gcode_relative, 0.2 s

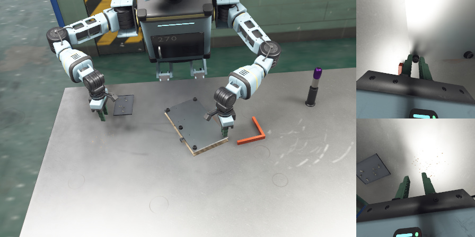R 480 -356 123, 0 0 -100, 98 -18 0, 32. L 570 184 57, 0 0 -100, -99 -17 0, 18. Base. Camera 1689 45 1287, -70 -4 -71, 2 100 -8

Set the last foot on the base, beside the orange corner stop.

T2 G91 G1 X0.6 Y-1.5 Z-2.6 A0.0 B0.0 C0.0 S15.3
